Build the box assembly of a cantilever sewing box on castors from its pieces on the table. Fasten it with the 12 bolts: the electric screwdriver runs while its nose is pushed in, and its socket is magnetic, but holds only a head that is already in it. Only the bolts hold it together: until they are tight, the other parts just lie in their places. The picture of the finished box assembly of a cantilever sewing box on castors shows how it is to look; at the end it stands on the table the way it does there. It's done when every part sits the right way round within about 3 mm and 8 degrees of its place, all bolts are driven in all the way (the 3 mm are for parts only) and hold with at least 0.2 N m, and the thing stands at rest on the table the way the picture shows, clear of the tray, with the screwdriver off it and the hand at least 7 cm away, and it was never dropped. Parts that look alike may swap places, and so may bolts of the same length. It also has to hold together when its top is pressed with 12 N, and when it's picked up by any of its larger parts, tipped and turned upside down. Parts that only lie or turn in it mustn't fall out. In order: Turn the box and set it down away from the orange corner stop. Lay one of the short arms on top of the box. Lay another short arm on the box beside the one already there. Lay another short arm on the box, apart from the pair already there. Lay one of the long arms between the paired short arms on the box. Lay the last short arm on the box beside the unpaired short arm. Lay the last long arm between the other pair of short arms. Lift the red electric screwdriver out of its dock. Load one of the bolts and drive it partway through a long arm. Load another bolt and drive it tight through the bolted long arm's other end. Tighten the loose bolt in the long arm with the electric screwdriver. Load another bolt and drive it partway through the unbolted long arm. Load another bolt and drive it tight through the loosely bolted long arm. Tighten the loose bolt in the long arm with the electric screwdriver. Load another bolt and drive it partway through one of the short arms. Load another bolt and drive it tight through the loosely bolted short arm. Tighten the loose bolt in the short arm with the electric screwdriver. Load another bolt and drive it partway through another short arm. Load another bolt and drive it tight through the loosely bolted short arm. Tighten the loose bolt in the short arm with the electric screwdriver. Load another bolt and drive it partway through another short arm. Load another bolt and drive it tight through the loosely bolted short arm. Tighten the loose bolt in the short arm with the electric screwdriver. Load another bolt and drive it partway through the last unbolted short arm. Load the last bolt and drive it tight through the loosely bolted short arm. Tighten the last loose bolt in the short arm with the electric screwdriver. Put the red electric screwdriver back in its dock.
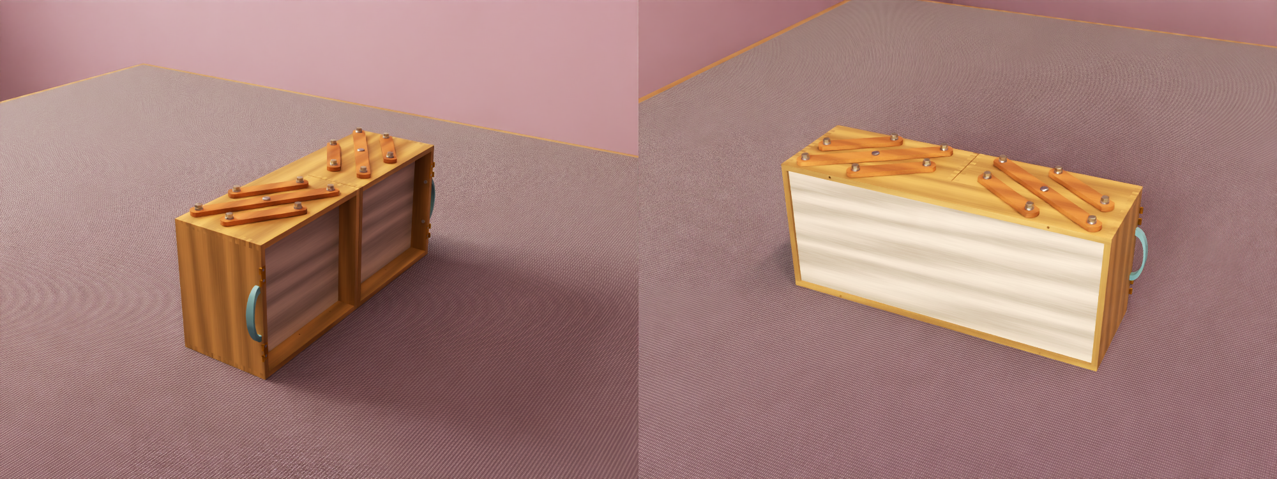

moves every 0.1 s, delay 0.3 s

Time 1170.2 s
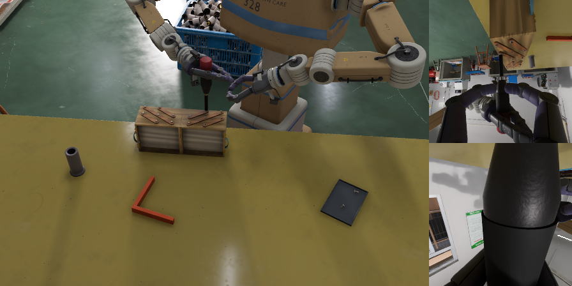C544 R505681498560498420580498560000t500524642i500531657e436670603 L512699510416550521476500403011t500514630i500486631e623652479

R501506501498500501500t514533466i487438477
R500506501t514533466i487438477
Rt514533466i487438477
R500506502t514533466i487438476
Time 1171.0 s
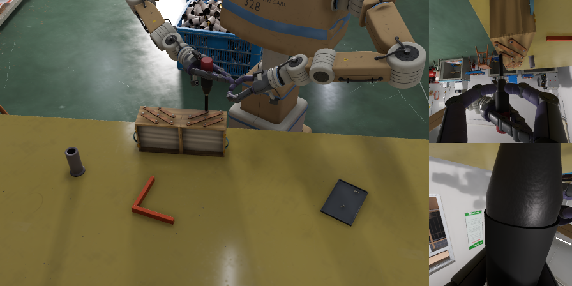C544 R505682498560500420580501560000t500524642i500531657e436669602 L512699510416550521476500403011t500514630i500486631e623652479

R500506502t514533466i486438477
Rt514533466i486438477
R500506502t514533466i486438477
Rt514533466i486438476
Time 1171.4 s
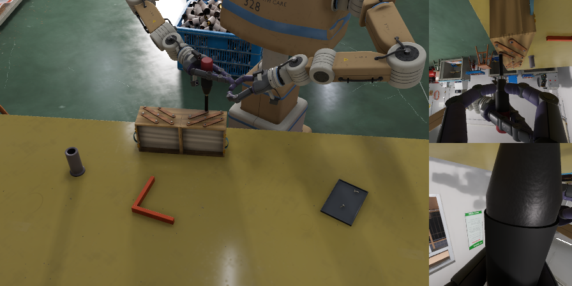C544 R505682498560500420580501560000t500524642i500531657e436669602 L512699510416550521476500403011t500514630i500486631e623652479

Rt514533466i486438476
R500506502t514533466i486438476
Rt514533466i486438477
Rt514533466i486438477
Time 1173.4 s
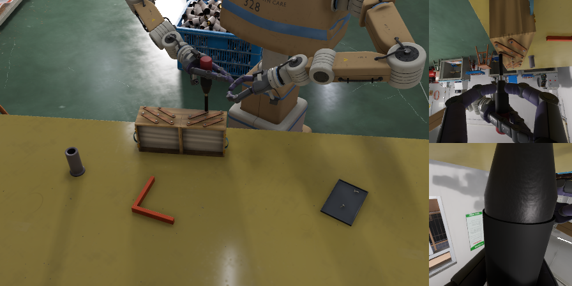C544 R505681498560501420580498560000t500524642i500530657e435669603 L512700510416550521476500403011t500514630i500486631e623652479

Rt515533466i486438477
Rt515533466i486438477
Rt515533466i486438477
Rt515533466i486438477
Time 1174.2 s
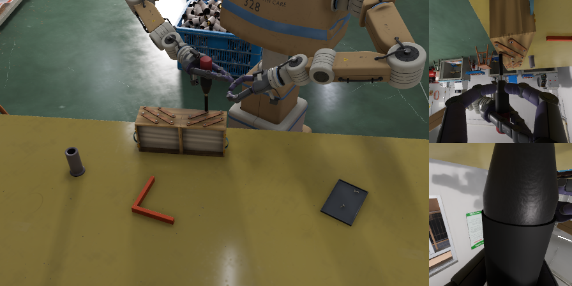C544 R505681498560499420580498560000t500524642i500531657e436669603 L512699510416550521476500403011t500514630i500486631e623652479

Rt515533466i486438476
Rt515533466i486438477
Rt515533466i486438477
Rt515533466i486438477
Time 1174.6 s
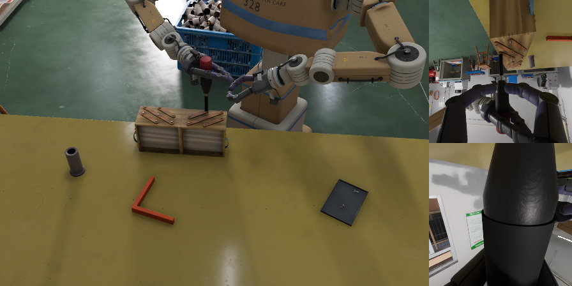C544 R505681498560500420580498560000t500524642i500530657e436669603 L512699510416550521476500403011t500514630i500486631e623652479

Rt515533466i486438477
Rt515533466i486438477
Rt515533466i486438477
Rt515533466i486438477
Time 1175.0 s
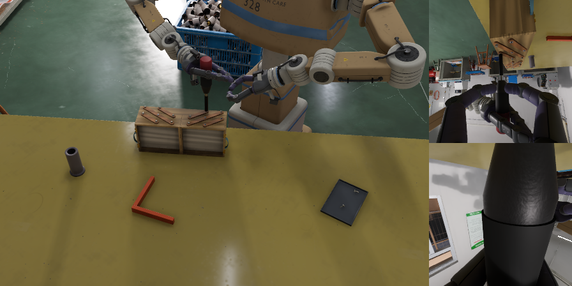C544 R505681498560500420580498560000t500524642i500531657e436669603 L512699510416550521476500403011t500514630i500486631e623652479

Rt515533466i486438477
Rt515533466i486438476
Rt515533466i486438476
Rt515533466i486438476
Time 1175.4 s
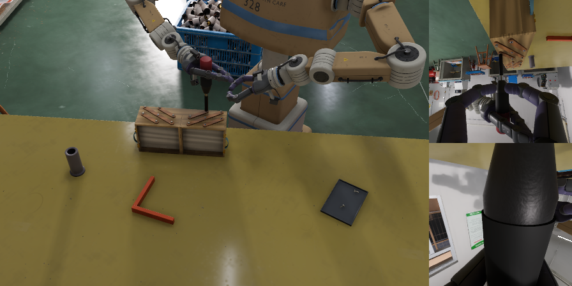C544 R505681498560500420580498560000t500524642i500531657e436669603 L512699510416550521476500403011t500514630i500486631e623652479

Rt515533466i486438477
Rt515533466i486438477
Rt515533466i486438477
Rt515533466i486438477
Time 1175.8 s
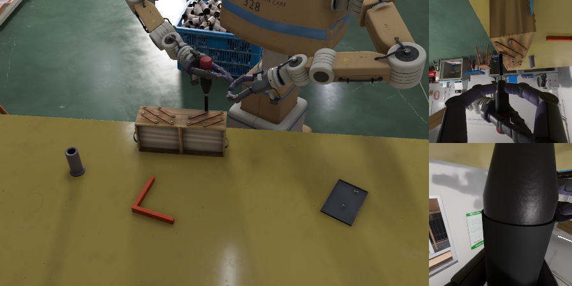C544 R505681498560500420580498560000t500524642i500530657e436669603 L512699510416550521476500403011t500514630i500486631e623652479

Rt515533466i486438477
Rt515533466i486438477
Rt515533466i486438477
Rt515533466i486438477
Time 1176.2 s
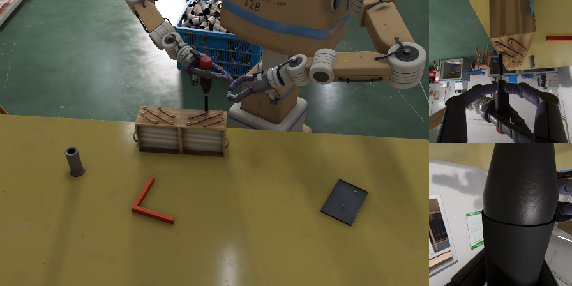C544 R505681498560500420580498560000t500524642i500531657e436669603 L512699510416550521476500403011t500514630i500486631e623652479

Rt515533466i486438476
Rt515533466i486438476
Rt515533466i486438476
R500498501500500499500t515533466i486438477
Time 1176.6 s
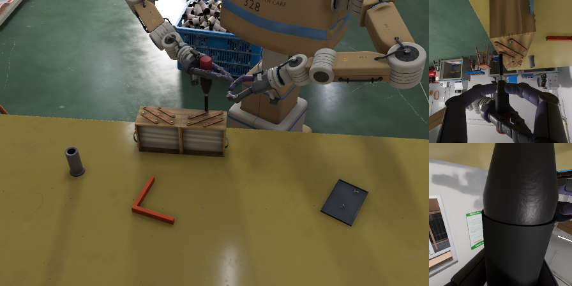C544 R505681498560500420580498560000t500524642i500531657e436669603 L512699510416550521476500403011t500514630i500486631e623652479

R498498500501500498500t515533466i486438477
R494498499502500495500t515533466i486438477
R487498496504500491500t515533466i486438477
R482499493506500487500t515533466i486438477
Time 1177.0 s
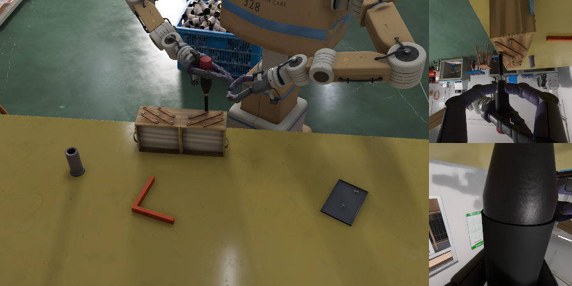C544 R505681498560499420580497560000t500524642i500531657e436669603 L512699510416550521476500403011t500514630i500486631e623652479

R479501491508500484500t515533466i486438477
R478502490508500483500t515533466i486438477
R478504490508500484500t515533466i486438477
R480503491507500486500t515533466i486438476
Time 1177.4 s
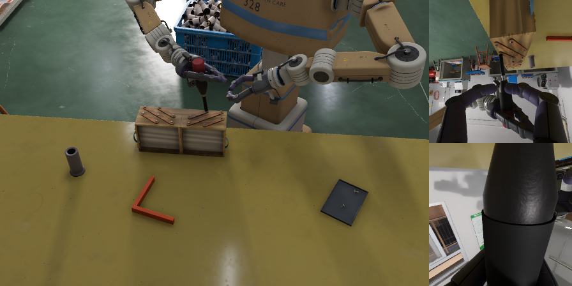C544 R499681495560496420578481560000t500524642i500531657e436670603 L512699510416550521476500403011t500514630i500486631e623652479

R486501494505500489500t515533466i486438476
R492497497503501493500t515533466i486438476
R497492500501501498500t515533466i486438477
R499489500500503502500t515533466i486438477
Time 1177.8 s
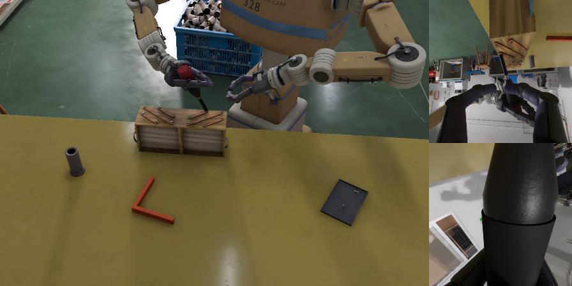C544 R490683491559492419571458556000t500524642i500530657e438673603 L512700510416550521476500403011t500514630i500486631e623652479

R499490500498507506500t515533466i486438477
R498491500497511510500t515533466i486438477
R497493500497514512500t515533466i486438477
R496493500497515513500t515533466i486438477e497495502
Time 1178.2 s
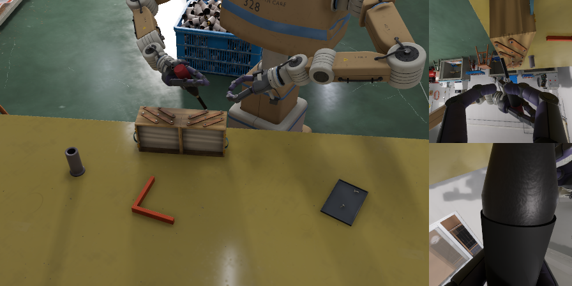C544 R488681490556491418572456554000t500524642i500531657e438674603 L512699510416550521476500403011t500514630i500486631e624652479

R497494500498514514500t515533466i486438477
R497493500498515514500t515533466i486438477
R498494500499515514500t515533466i486438476
R498495500500514513500t515533466i486438476
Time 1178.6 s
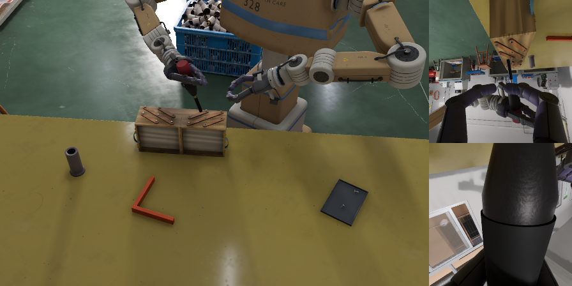C544 R486679489540494409587473540000t500524642i500531657e437673605 L512699510416550521476500403011t500514630i500486631e624652479

R498497500500511511500t515533466i486438476
R499500501500507508500t515533466i486438477
R499501501500504504500t515533466i486438477
R500501501t515533466i486438477
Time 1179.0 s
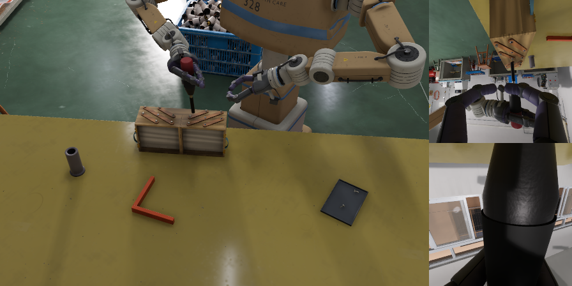C544 R484677488522498402597492522000t500524642i500531657e437673604 L512699510416550521476500403011t500514630i500486631e624652479

Rt515533466i486438477
Rt515533466i486438477
Rt515533466i486438477
Rt515533466i486438477
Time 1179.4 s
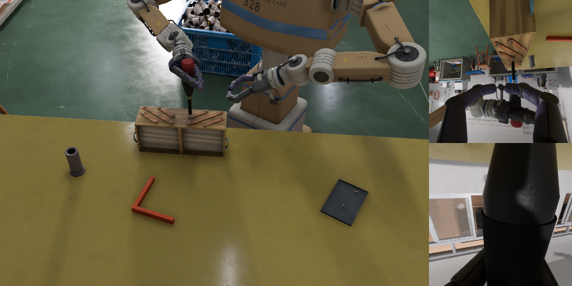C544 R484678488517498402598497517000t500524642i500531657e438675603 L512700510416550521476500403011t500514630i500486631e623652479

R500498501t515533466i486438476
Rt515533466i486438476
Rt515533466i486438476
Rt515533466i486438477
Rt515533466i486438477
Rt515533466i486438477
Rt515533466i486438477
Rt515533466i486438477
Rt515533466i486438477
Rt515533466i486438477
Rt515533466i486438477
Rt515533466i486438476
Rt515533466i486438476
Rt515533466i486438476
Rt515533466i486438477
Rt515533466i486438477
Rt515533466i486438477
Rt515533466i486438477
Rt515533466i486438477
Rt515533466i486438477
Rt515533466i486438477
Rt515533466i486438477
Rt515533466i486438476
Rt515533466i486438476
Rt515533466i486438476
Rt515533466i486438477
Rt515533466i486438477
Rt515533466i486438477
Rt515533466i486438477
Rt515533466i486438477
Rt515533466i486438477
Rt515533466i486438477
Rt515533466i486438477
Rt515533466i486438476
Rt515533466i486438476
Rt515533466i486438476
Rt515533466i486438477
Rt515533466i486438477
Rt515533466i486438477
Rt515533466i486438477
Rt515533466i486438477
Rt515533466i486438477
Rt515533466i486438477
Rt515533466i486438477
Rt515533466i486438476
Rt515533466i486438476
Rt515533466i486438476
Rt515533466i486438477
Rt515533466i486438477
Rt515533466i486438477
Rt515533466i486438477
Rt515533466i486438477
Rt515533466i486438477
Rt515533466i486438477
Rt515533466i486438477
Rt515533466i486438476
Rt515533466i486438476
Rt515533466i486438476
Rt515533466i486438477
Rt515533466i486438477
Rt515533466i486438477
Rt515533466i486438477
Rt515533466i486438477
Rt515533466i486438477
Rt515533466i486438477
Rt515533466i486438477
Rt515533466i486438476
Rt515533466i486438476
Rt515533466i486438476
Rt515533466i486438477
Rt515533466i486438477
R501499502t515533466i486438477
R501500502t515533466i486438477
R501501502t515533466i486438477
R500501501t515533466i486438477
R500501501t515533466i486438477
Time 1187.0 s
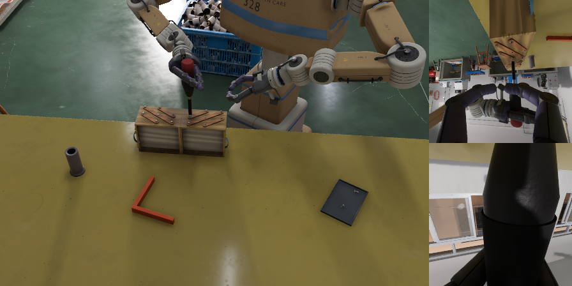C544 R484678488517498402598497517000t500524642i500531657e438675603 L512700510416550521476500403011t500514630i500486631e624652479

Rt515533466i486438476
R501500501t515533466i486438476
Rt515533466i486438476
R501500501t515533466i486438477
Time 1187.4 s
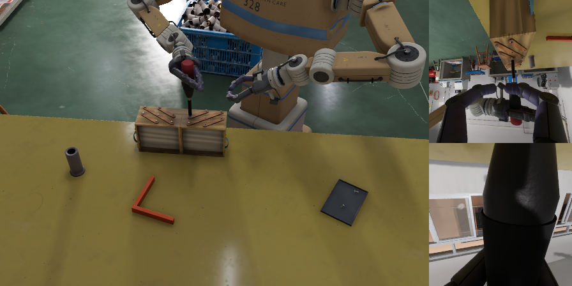C544 R483680488517498402598497517000t500524642i500531657e439675604 L512700510416550521476500403011t500514630i500486631e624652479

Rt515533466i486438477
Rt515533466i486438477
Rt515533466i486438477
Rt515533466i486438477
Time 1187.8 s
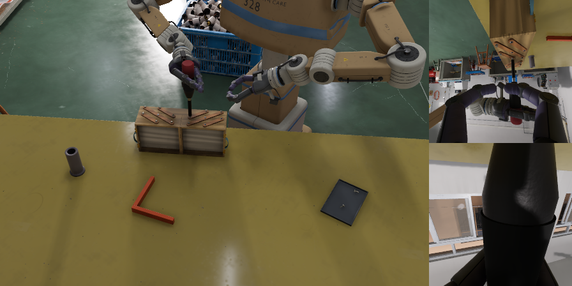C544 R484680488517498402598497517000t500524642i500531657e439675604 L512699510416550521476500403011t500514630i500486631e623652479

Rt515533466i486438477
Rt515533466i486438477
Rt515533466i486438477
Rt515533466i486438476
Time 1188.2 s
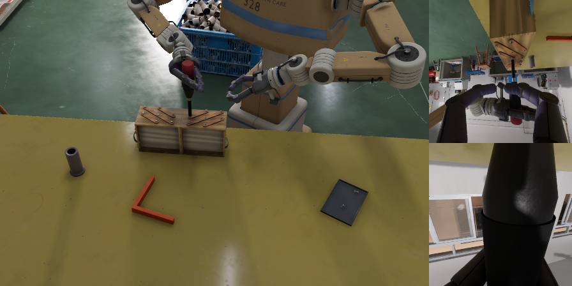C544 R484680488517499402598497517000t500524642i500531657e439675604 L512700510416550521476500403011t500514630i500486631e623652479

Rt515533466i486438476
Rt515533466i486438476
Rt515533466i486438477
Rt515533466i486438477
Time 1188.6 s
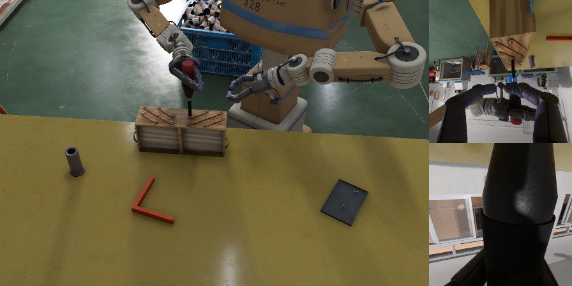C544 R484680488517499402598497517000t500524642i500531657e439675604 L512700510416550521476500403011t500514630i500486631e623652479

Rt515533466i486438477
Rt515533466i486438477
Rt515533466i486438477
Rt515533466i486438477
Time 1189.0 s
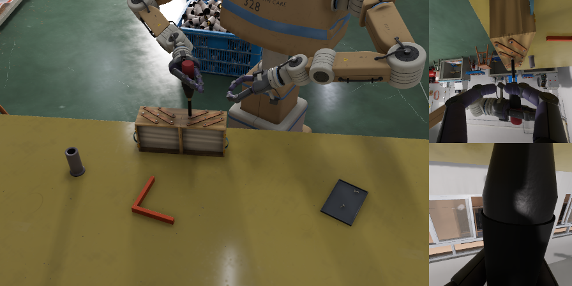C544 R484680488517499402598497517000t500524642i500531657e439675604 L512699510416550521476500403011t500514630i500486631e623652479

Rt515533466i486438477
Rt515533466i486438477
Rt515533466i486438476
Rt515533466i486438476
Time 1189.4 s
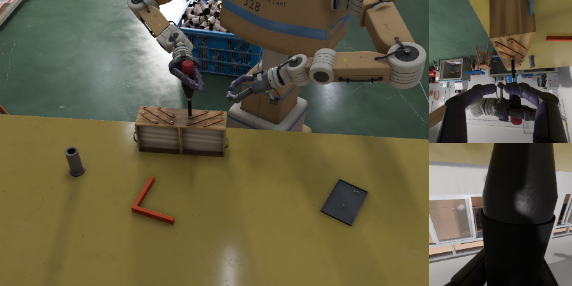C544 R484680488517499402598497517000t500524642i500531657e439675604 L512699510416550521476500403011t500514630i500486631e623652479

Rt515533466i486438476
Rt515533466i486438477
Rt515533466i486438477
Rt515533466i486438477
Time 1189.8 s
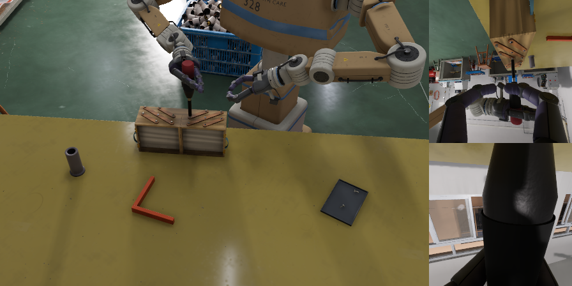C544 R484680488517499402598497517000t500524642i500530657e439675604 L512699510416550521476500403011t500514630i500486631e623652479

R501500501t515533466i486438477
R501501501499500500500t515533466i486438477
R500502502498500500500t515533466i486438477
R500502502t515533466i486438477
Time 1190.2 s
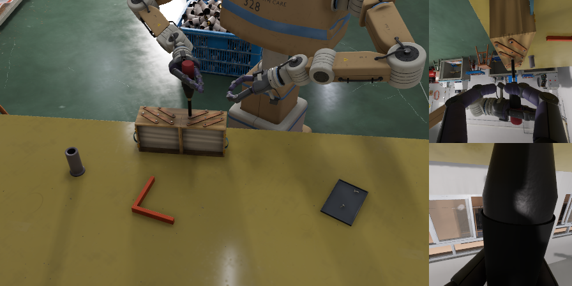C544 R484680488517499402598497517000t500524642i500531657e439675604 L512699510416550521476500403011t500514630i500486631e623652479

R500502502t515533466i486438477
R501502502498500499500t515533466i486438476
R501503502t515533466i486438476
R501504501498500500500t515533466i486438476
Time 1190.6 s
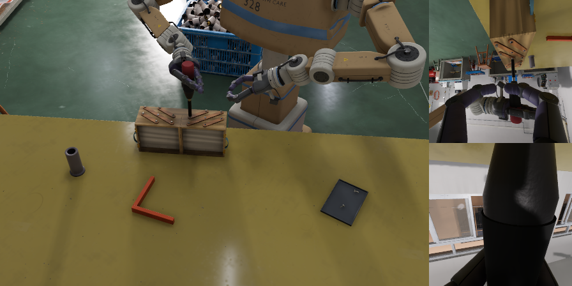C544 R483681488517499402598497517000t500524642i500531657e439676604 L512699510416550521476500403011t500514630i500486631e623652479

R500505501498500500500t515533466i486438477
R500505501t515533466i486438477
Rt515533466i486438477
R500505501t515533466i486438477
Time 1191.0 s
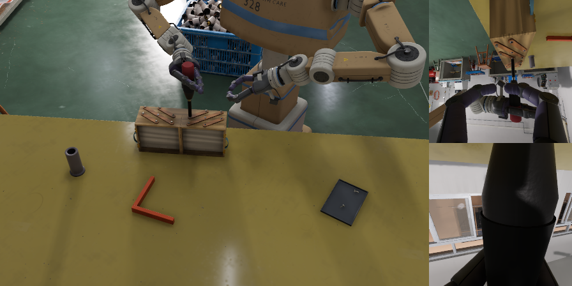C544 R484681488517498402598497517000t500524642i500530657e439677604 L512699510416550521476500403011t500514630i500486631e623652479

Rt515533466i486438477
R500505501497500500500t515533466i486438477
Rt515533466i486438477
R500505502t515533466i486438477
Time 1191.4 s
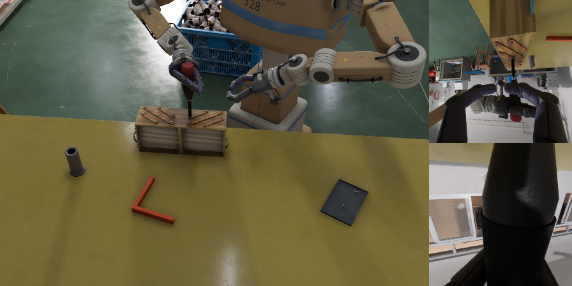C544 R483682488517498402598497517000t500524642i500531657e439677604 L512699510416550521476500403011t500514630i500486631e623652479

Rt515533466i486438476
Rt515533466i486438476
R501505501t515533466i486438476
Rt515533466i486438477
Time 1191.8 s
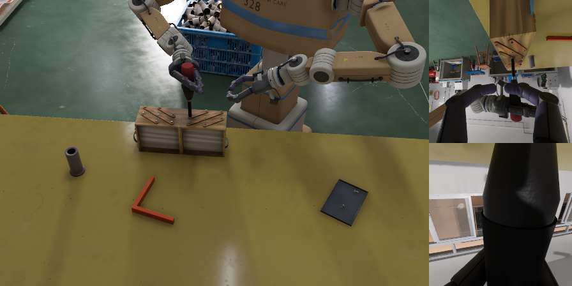C544 R483682488517498402598497517000t500524642i500531657e439677604 L512699510416550521476500403011t500514630i500486631e623652479

Rt515533466i486438477
R499506502t515533466i486438477
Rt515533466i486438477
Rt515533466i486438477
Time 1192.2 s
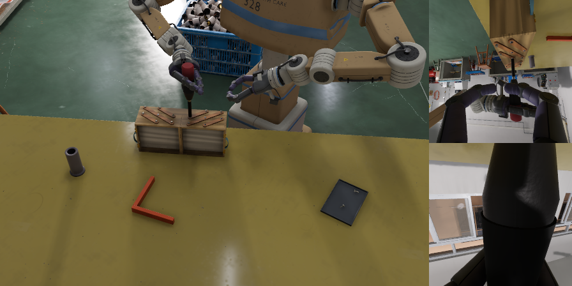C544 R484682488518498402598497518000t500524642i500530657e439677604 L512699510416550521476500403011t500514630i500486631e623652479

Rt515533466i486438477
Rt515533466i486438477
Rt515533466i486438477
R501505501t515533466i486438477
